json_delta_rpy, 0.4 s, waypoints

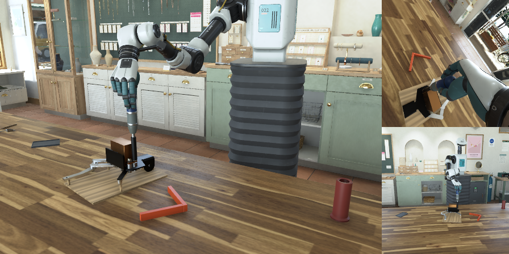R 628 -353 265, -2 1 -100, 97 26 -2, 24, tips 15 26 124, 23 64 125, 7 66 125, -10 43 56, -22 42 50. Base. Camera 1545 139 474, -92 -30 -27, -31 95 0

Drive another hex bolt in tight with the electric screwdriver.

{"arm": {"position": {"x": 6.1, "y": 2.5, "z": 62.7}, "rotation": {"roll": -0.1, "pitch": -0.3, "yaw": 0.0}, "grip": 0.09, "thumb": {"thumb_x": 2.5, "thumb_y": 30.2, "thumb_z": -11.1}, "index": {"index_x": -2.2, "index_y": -15.5, "index_z": -5.9}, "middle": {"middle_x": -0.8, "middle_y": -14.4, "middle_z": -6.0}, "ring": {"ring_x": -0.1, "ring_y": -0.2, "ring_z": 0.2}, "little": {"little_x": 0.4, "little_y": 0.0, "little_z": -0.1}}, "base": {"forward": 0.0, "left": -0.1, "turn_left": 0.0}}
